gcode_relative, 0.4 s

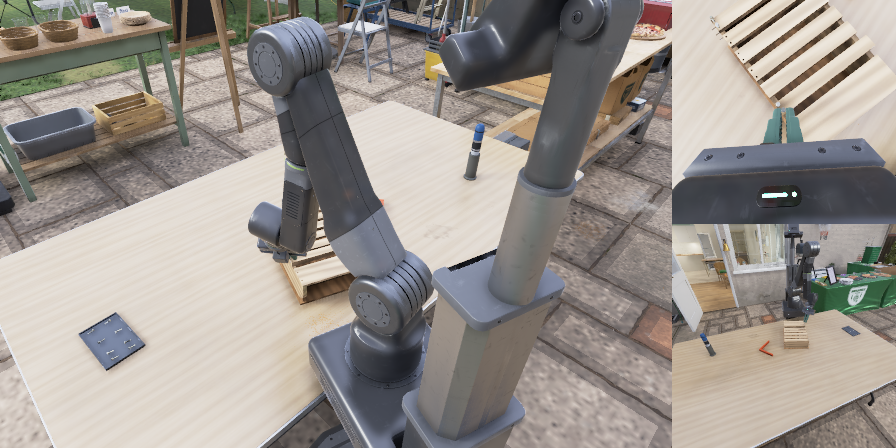R 417 60 883, 42 -33 -85, -59 -81 2, 6. Base. Camera -409 348 1645, 71 -36 -61, -45 -89 0

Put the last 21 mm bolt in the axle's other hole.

G91 G1 X1.4 Y0.0 Z-6.0 A0.0 B0.0 C0.0 S0.0
